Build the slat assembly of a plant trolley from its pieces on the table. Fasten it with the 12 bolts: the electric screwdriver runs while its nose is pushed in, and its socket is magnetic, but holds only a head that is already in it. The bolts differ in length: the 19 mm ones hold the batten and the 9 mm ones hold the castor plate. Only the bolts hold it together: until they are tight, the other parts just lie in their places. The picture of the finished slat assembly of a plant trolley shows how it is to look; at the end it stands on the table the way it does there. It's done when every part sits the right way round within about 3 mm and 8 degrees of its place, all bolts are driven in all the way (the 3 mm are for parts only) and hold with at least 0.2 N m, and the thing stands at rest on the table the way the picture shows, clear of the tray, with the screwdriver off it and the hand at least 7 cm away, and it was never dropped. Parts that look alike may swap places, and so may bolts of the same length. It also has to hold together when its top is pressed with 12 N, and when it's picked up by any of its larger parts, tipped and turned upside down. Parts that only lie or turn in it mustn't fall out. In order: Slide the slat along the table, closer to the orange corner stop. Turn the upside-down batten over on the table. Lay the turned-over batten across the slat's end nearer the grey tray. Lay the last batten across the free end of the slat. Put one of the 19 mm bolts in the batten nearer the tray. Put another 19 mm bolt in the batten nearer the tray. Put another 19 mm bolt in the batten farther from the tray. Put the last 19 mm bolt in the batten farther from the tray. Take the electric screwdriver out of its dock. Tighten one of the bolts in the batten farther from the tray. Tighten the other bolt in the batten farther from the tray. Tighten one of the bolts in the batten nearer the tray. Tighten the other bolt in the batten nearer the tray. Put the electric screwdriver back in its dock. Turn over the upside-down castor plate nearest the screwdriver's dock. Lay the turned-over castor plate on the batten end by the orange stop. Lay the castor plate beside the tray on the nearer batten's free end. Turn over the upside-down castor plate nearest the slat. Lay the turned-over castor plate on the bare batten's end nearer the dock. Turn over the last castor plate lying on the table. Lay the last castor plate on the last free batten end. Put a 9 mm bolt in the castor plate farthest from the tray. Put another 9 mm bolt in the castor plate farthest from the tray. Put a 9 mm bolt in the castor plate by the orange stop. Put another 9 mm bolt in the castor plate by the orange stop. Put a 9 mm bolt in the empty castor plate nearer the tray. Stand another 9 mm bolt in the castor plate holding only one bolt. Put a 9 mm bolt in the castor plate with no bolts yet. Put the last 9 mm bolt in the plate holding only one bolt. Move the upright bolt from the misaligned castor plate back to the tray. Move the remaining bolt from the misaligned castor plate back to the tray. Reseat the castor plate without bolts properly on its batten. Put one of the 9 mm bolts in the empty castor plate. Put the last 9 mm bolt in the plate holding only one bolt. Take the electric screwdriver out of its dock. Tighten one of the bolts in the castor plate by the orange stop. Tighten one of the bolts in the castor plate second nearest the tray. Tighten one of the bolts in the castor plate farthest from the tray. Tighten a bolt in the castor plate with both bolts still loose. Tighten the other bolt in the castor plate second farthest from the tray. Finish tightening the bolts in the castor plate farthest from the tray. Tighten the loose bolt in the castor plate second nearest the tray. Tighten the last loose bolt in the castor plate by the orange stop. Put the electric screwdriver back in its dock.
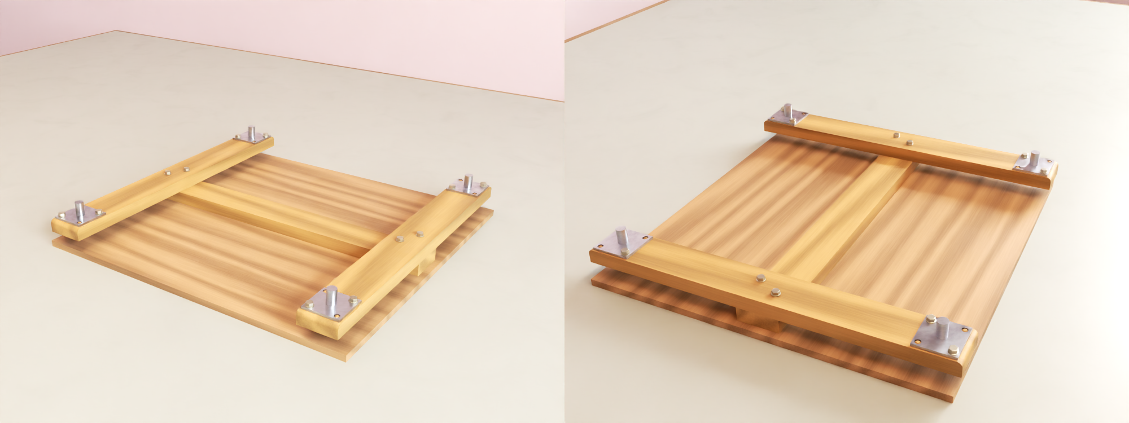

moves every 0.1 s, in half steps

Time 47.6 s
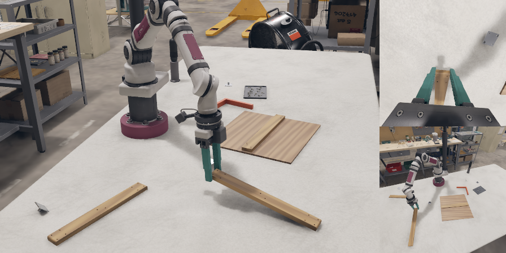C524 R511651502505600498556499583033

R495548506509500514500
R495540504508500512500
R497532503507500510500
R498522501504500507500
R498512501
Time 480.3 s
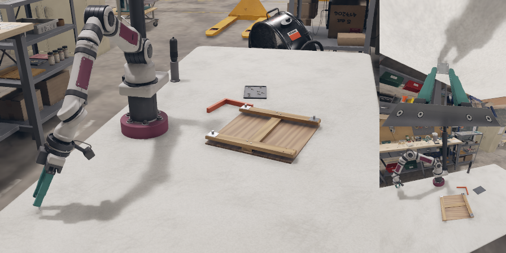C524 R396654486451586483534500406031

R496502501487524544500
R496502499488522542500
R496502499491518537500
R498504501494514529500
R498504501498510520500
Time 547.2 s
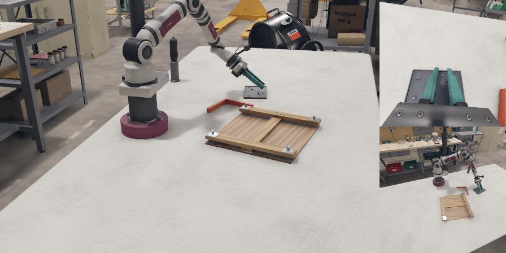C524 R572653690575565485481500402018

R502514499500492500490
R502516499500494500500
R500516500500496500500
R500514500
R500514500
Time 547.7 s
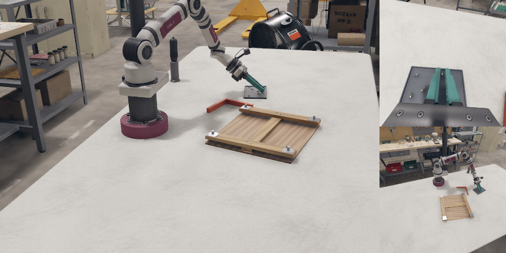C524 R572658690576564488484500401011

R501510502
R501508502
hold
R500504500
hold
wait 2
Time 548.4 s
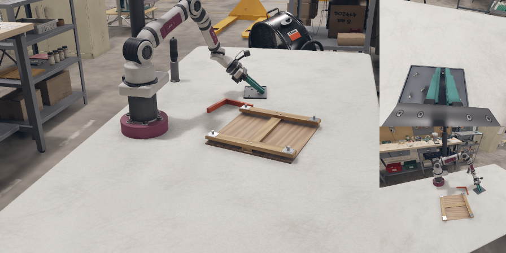C524 R572659690576564488484500401011

hold
hold
hold
hold
hold
hold
hold
R500502500500500500489
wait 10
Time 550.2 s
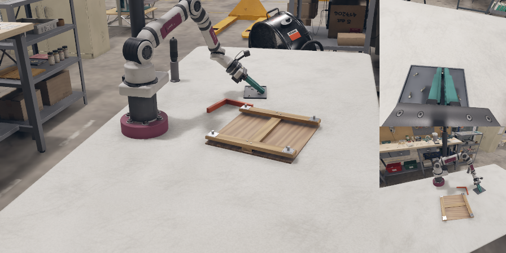C524 R572659690576564488484500401006

hold
hold
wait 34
R500498500
R500492500
R501480497
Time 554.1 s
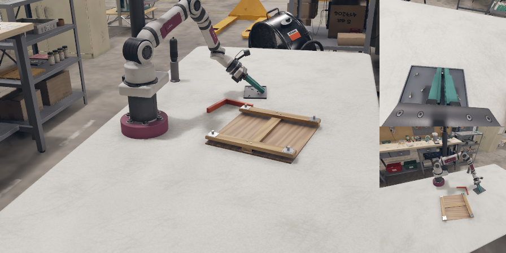C524 R572658690576564488485500401006

R500470494501502502500
R503464482502508506500
R508460464500514508500
R513464441502518514500
R518468419504524518500
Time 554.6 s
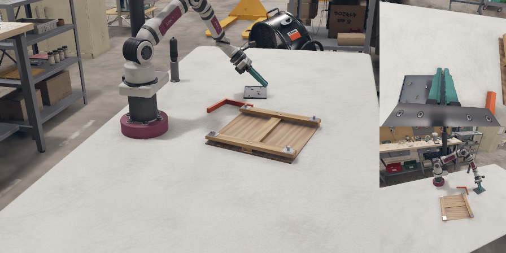C524 R574649681569571482474500403006

R519474406506530519500
R515478403507532521500
R513480402509532520500
R511482402509532520500
R509484401510532520500
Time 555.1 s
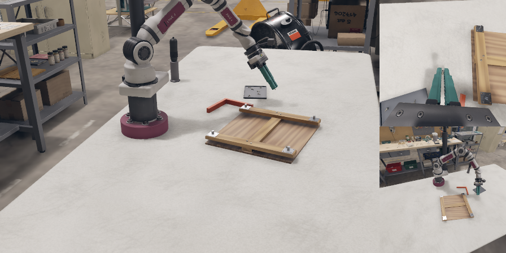C524 R579643655547583472449500414006

R508484399512532519500
R505486398512532519500
R506488400512530519500
R505490402514530517500
R503490403515532514500
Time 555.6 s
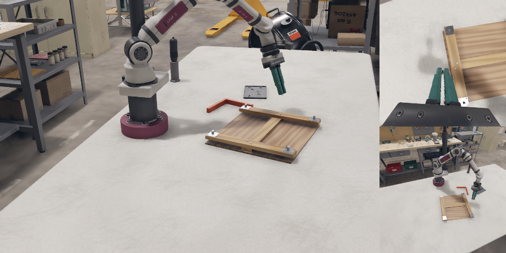C524 R581640629525593474427500432006

R502490405517532514500
R500494406517530514500
R495498403517530514500
R493500404518532511500
R491502404518532509500
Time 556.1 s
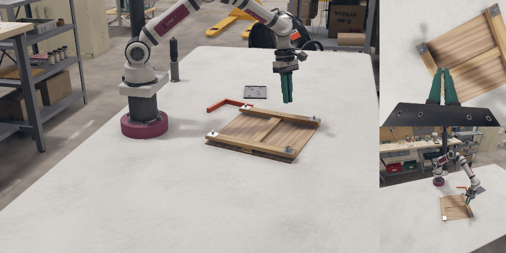C524 R580638603507599487410501456006

R489502405519530509500
R489500407519530509500
R489500407521530506500
R489502405520530504500
R487506406520532504500
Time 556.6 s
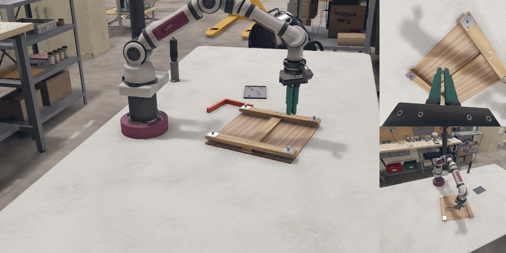C524 R578639578500600506402501483006

R485508406522532504500
R483508407521530502500
R481510407521530500500
R481512407521532500500
R481514414520530498500
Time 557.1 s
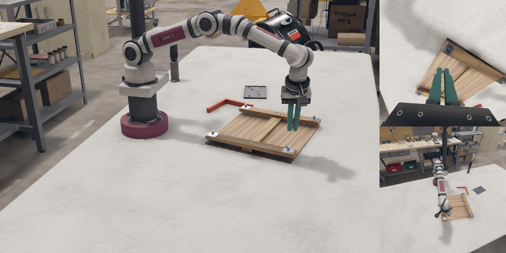C524 R573641553503596527401500512006

R484516421518526496500
R486514437513522496500
R492512456510516497500
R497508478506508498500
R500504492
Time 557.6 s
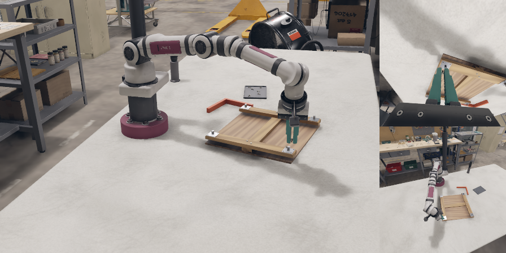C524 R571644541509593536403500526006

hold
hold
hold
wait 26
R500504500
R500510500
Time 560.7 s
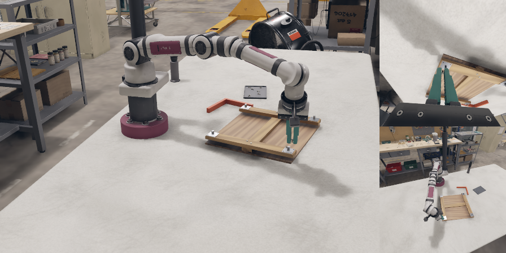C524 R571644541509593535403500526006

R498516501499500498500
R498520501
R499522498499500498500
R499524498499500498500
R499518498
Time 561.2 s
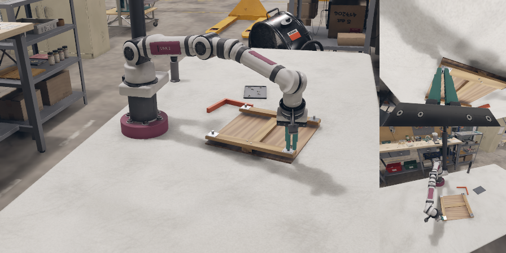C524 R571650541511593535403501526006

R502512499
R502508499
R500506500
R500506500
hold
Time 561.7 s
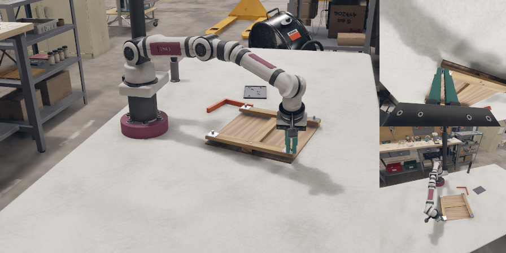C524 R571652541511593535403502526006

R500502500
R500502500
hold
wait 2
R500502500
hold
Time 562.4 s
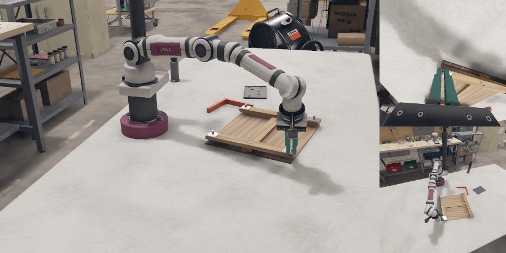C524 R571653541511593535403502526006

R502502499
hold
R500504500
hold
hold
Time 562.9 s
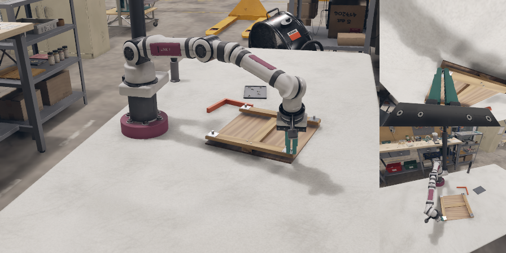C524 R571653541511593535403502526006

hold
hold
hold
hold
R500502500
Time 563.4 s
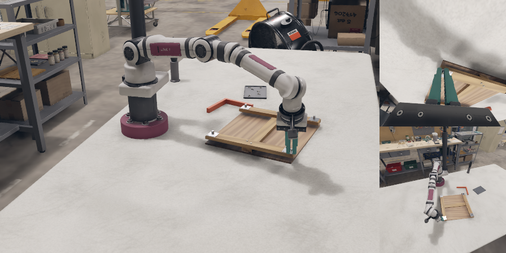C524 R571653541511593535403502526006

R501500502
hold
hold
R498500501
hold
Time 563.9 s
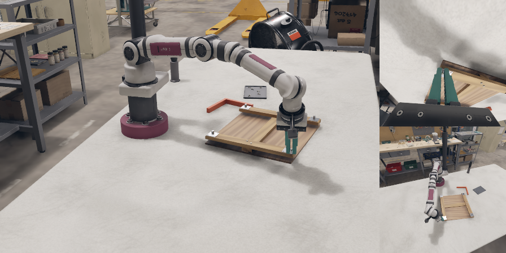C524 R571653541511593535403502526006

R499500498
hold
R502502499
hold
R500502500
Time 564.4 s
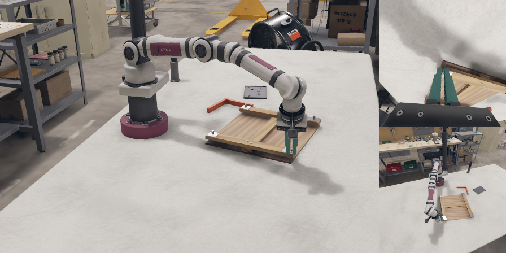C524 R571653541511593535403502526006

R498502501
hold
hold
hold
hold
R500500500500500500515
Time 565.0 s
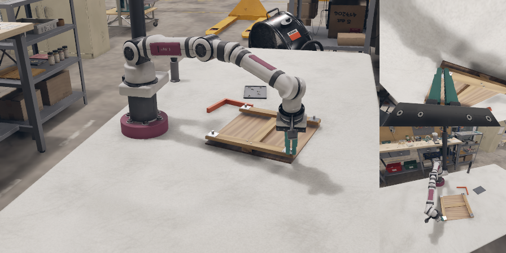C524 R571653541511593535403502526006

R500500500500500500504
hold
hold
hold
hold
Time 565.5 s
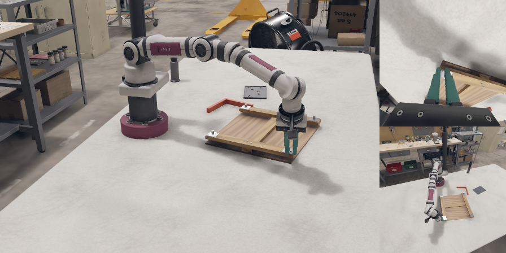C524 R571653541511593535403502526010

hold
hold
hold
hold
hold
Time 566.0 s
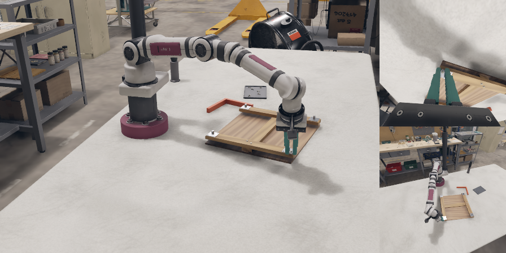C524 R571653541511593535403502526010

hold
hold
hold
hold
hold
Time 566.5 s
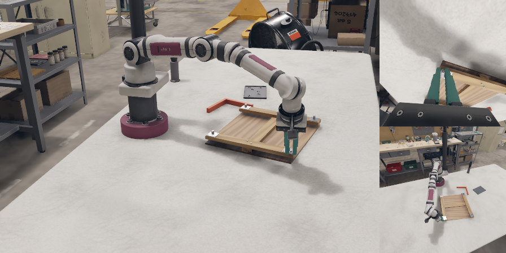C524 R571653541511593535403502526010

hold
hold
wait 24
R500498500
R499494498
R499486498
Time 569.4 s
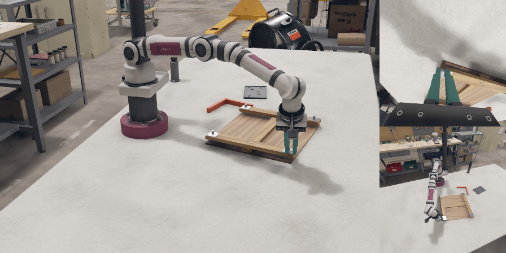C524 R571653541511593535403502526010

R499478496
R500470500498498501504
R502464508498496501500
R505466523494494502503
R508470544489488504500
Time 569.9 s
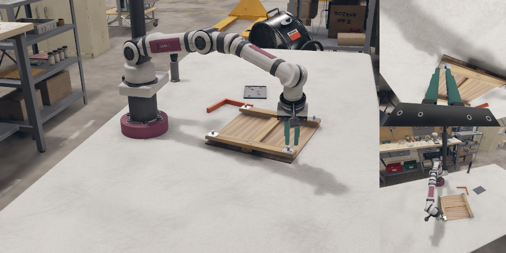C524 R571645543510594533403502523013

R514478563484484503503
R520486577480480504500
R521494586478478505503
R520498590478478503500
R518498591478478503500
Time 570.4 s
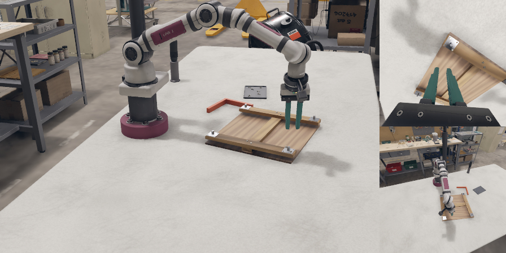C524 R576642563503599516400502505019

R516498591478478503500
R514498592479478500505
R512500591479478498500
R507502590480478498500
R506502592480478498500
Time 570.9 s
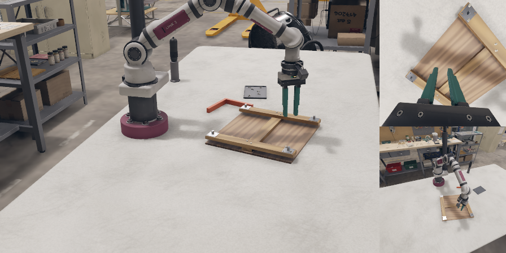C524 R579642588502600495401501485024

R505502595480478496500
R502504594480478496500
R500504594480478496504
R498504595479478494500
R496506594481478493500
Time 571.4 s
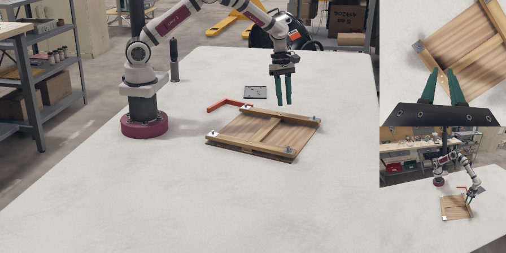C524 R578643613509597476406501465024

R497506591483478493500
R497508591482478491497
R495510592480478490500
R495510592482478489500
R497508591484478488500
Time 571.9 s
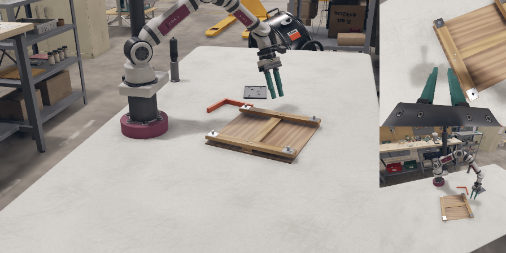C524 R577645637524590463416500446025

R495508590484478488500
R489508592484478488500
R486510597483478486500
R485512599485478486500
R485514597484478484500
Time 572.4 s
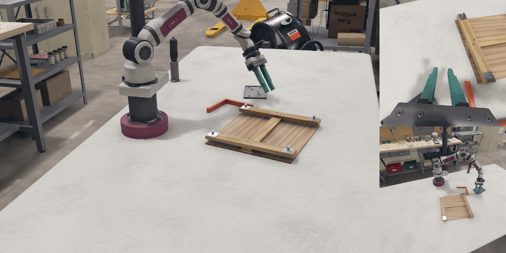C524 R574647663542579456428500431025

R483516593486478483500
R483518585487478485500
R482518577489480487500
R484514562492484488500
R490512543495488491500
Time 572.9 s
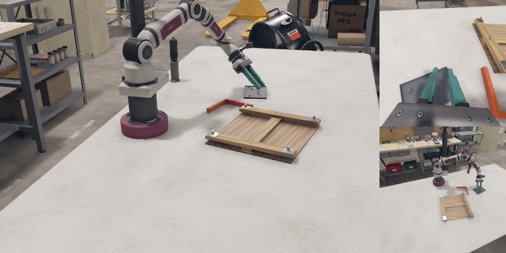C524 R569652684560567456441500419025

R495508523496494495500
R497504509
R501500502500498500500
hold
hold
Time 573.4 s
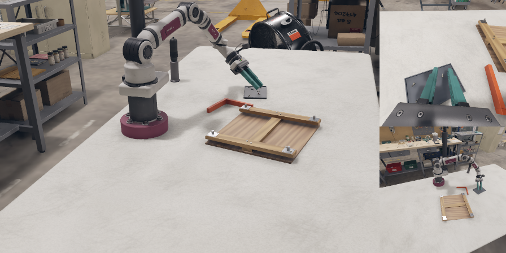C524 R568653687563564457444500417025

R500500500
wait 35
R500500500500500500497
R500502500
R499506498500502500490
R499510498
R500512500500504500497
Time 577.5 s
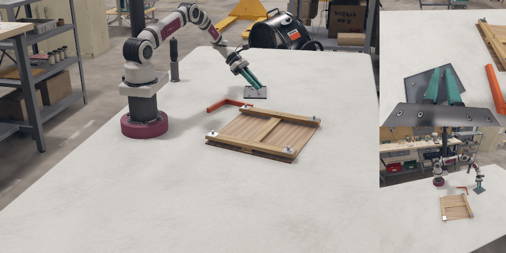C524 R568654687563565456443500418015

R500512500
R498514501
R500514500
R500514500
R500512500
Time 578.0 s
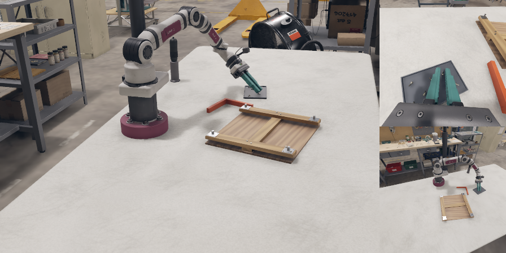C524 R568657687562565455442499419012

R500510500
R500508500
R500506500
R500504500
hold
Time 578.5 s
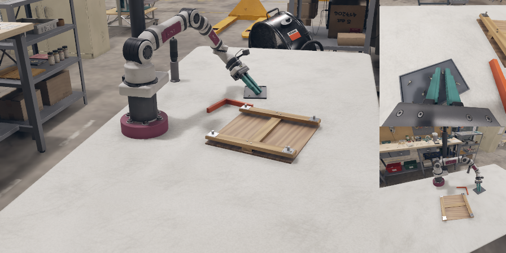C524 R568659687562564455442500418012

R500502500
hold
hold
hold
hold
hold
hold
hold
hold
hold
hold
R500502500500500500488
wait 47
R499496498
